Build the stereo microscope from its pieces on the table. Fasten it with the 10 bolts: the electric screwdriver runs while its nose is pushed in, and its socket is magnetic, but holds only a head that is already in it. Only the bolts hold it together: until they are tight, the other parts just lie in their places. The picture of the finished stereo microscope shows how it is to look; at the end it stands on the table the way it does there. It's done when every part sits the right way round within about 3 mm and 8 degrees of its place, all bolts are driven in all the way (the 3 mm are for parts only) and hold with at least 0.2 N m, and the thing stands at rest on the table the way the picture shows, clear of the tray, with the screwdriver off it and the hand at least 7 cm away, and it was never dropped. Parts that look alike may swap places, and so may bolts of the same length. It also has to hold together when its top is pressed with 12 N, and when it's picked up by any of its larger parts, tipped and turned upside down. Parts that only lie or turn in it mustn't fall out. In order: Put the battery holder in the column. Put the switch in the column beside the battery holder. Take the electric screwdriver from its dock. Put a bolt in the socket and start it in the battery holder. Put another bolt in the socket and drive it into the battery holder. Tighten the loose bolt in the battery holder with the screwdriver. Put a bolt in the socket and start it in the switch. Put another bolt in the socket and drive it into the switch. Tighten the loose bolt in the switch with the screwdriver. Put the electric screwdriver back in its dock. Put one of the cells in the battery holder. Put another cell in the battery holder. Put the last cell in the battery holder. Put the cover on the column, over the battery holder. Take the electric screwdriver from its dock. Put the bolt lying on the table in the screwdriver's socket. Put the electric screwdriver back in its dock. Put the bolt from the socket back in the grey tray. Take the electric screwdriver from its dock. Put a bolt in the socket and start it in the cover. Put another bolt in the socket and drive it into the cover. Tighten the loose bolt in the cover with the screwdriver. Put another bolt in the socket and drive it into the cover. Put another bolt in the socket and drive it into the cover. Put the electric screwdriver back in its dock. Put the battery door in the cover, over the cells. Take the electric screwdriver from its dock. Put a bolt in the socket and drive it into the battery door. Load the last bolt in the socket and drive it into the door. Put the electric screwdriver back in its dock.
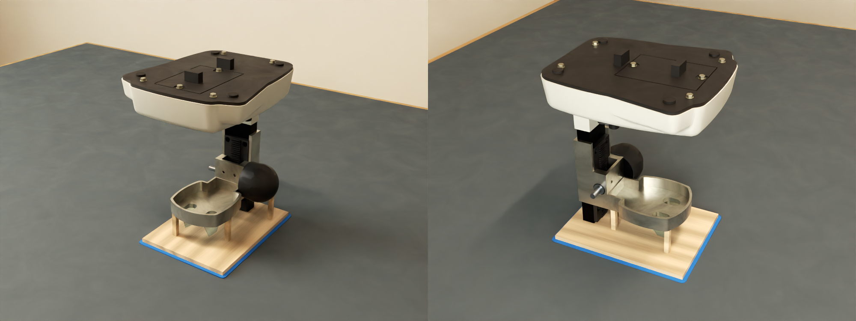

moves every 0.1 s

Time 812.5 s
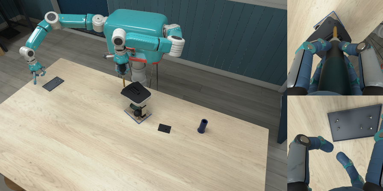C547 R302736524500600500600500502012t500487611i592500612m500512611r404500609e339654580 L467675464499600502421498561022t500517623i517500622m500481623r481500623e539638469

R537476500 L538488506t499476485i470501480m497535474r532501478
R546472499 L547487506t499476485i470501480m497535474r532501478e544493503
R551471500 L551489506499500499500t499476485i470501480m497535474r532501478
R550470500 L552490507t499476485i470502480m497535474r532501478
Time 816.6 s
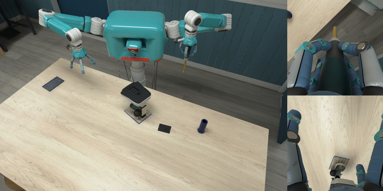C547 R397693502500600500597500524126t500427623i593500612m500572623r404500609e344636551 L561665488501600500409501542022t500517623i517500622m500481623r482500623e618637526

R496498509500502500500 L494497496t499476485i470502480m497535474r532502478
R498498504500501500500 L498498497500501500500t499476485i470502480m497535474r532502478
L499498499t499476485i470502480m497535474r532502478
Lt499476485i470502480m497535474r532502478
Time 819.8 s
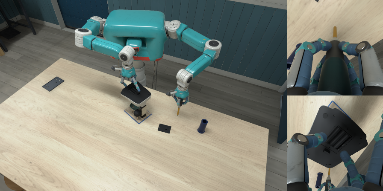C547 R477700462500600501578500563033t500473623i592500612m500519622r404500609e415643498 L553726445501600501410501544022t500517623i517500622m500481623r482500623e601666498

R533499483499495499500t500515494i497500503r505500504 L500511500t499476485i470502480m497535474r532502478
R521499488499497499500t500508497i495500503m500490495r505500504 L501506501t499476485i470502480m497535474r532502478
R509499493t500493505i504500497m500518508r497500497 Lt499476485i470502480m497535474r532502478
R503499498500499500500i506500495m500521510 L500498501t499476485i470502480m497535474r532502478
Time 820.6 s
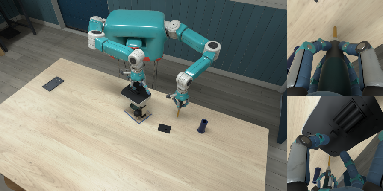C547 R488700456500600501574500568030t500478623i596500609m500522623r404500608e429646499 L553731445501600500410501544022t500517623i517500622m500481623r482500623e601668498

Lt499476485i470502480m497535474r532502478
Lt499476485i470502480m497535474r532502478
Lt499476485i470502480m497535474r532502478
Lt499476485i470502480m497535474r532502478
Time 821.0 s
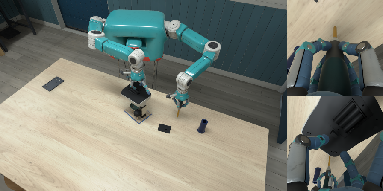C547 R488700456500600501574500568032t500477623i596500608m500522623r404500608e429646499 L553731445501600500410501544022t500517623i517500622m500481623r482500623e601668498

Lt499476485i470502480m497535474r532502478
Lt499476485i470502480m497535474r532502478
Lt499476485i470502480m497535474r532502478
Lt499476485i470502480m497535474r532502478
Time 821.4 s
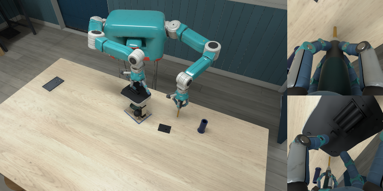C547 R488700456500600501574500568032t500477623i596500608m500522623r404500608e429646499 L553731445501600500410501544022t500517623i517500622m500481623r482500623e601668498

Lt499476485i470502480m497535474r532502478
Lt499476485i470502480m497535474r532502478
Lt499476485i470502480m497535474r532502478
Lt499476485i470502480m497535474r532502478
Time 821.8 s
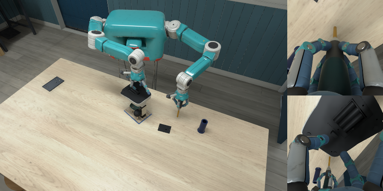C547 R488700456500600501574500568032t500477623i596500608m500522623r404500608e429646499 L553730445501600500410501544022t500517623i517500622m500481623r482500623e601668498

Lt499476485i470502480m497535474r532502478
Lt499476485i470502480m497535474r532502478
Lt499476485i470502480m497535474r532502478
Lt499476485i470502480m497535474r532502478
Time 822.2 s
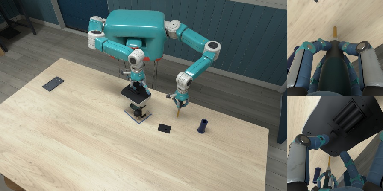C547 R488700456500600501574500568032t500477623i596500608m500522623r404500608e429646499 L553731445501600500410501544022t500517623i517500622m500481623r482500623e601668498

Lt499476485i470502480m497535474r532502478
Lt499476485i470502480m497535474r532502478
Lt499476485i470502480m497535474r532502478
Lt499476485i470502480m497535474r532502478
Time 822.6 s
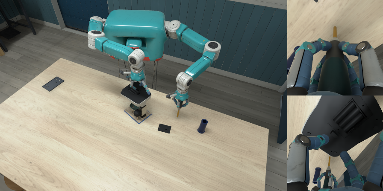C547 R488700456500600501574500568032t500477623i596500608m500522623r404500608e429646499 L553731445501600500410501544022t500517623i517500622m500481623r482500623e601668498

Lt499476485i470502480m497535474r532502478
Lt499476485i470502480m497535474r532502478
Lt499476485i470502480m497535474r532502478
Lt499476485i470502480m497535474r532502478
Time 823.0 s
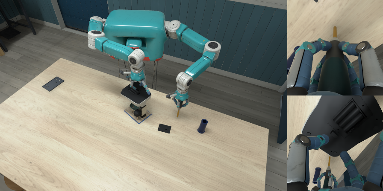C547 R488700456500600501574500568032t500477623i596500608m500522623r404500608e429646499 L553731445501600500410501544022t500517623i517500622m500481623r482500623e601668498

Lt499476485i470502480m497535474r532502478
Lt499476485i470502480m497535474r532502478
Li470502480m497535474r532502479
Li470502480m497535474r532502479
Li470502480m497535474r532502479
Li470502479m497535473r532502478
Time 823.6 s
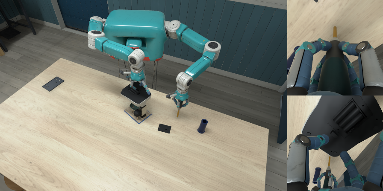C547 R488700456500600501574500568032t500477623i596500608m500522623r404500608e429646499 L553731445501600500410501544022t500517623i517500622m500481623r482500623e601668498

Li470502479m497535473r532502478
Li470502480m497535474r532502479
Lt499476485i470502480m497535474r532502478
Lt499476485i470502480m497535474r532502478
Li470502480m497535474r532502479
Li470502480m498535474r532502479
Li470502480m498535474r532502479
Li470502480m498535474r532502479
Li470502480m498535474r532502479
Li470502480m498535474r532502479
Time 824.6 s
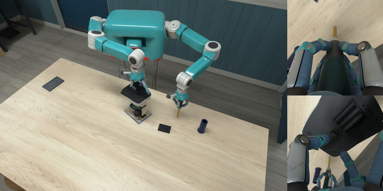C547 R488700456500600501574500568032t500477623i596500608m500522623r404500608e429646499 L553731445501600500410501544022t500517623i517500622m500481623r482500623e601668498

Li470502480m498535474r532502479
Li470502480m498535474r532502479
Li470502480m498535474r532502479
Li470502480m498535474r532502479
Li470502480m498535474r532502479
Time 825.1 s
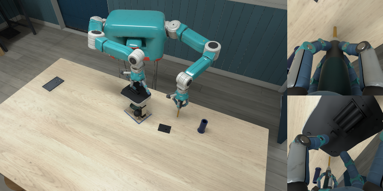C547 R488700456500600501574500568032t500477623i596500608m500522623r404500608e429646499 L553731445501600500410501544022t500517623i517500622m500481623r482500623e601668498

Li470502480m498535474r532502479
Li470502480m498535474r532502479
Li470502480m498535474r532502479
Li470502480m498535474r532502479
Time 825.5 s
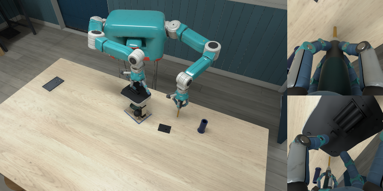C547 R488700456500600501574500568032t500477623i596500608m500522623r404500608e429646499 L553731445501600500410501544022t500517623i517500622m500481623r482500623e601668498

Li470502480m498535474r532502479
Li470502480m498535474r532502479
Li470502480m498535474r532502479
Li470502480m498535474r532502479
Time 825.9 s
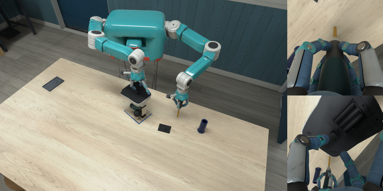C547 R488700456500600501574500568032t500477623i596500608m500522623r404500608e429646499 L553731445501600500410501544022t500517623i517500622m500481623r482500623e601668498

Li470502480m498535474r532502479
Li470502480m498535474r532502479
Li470502480m498535474r532502479
Li470502480m498535474r532502479
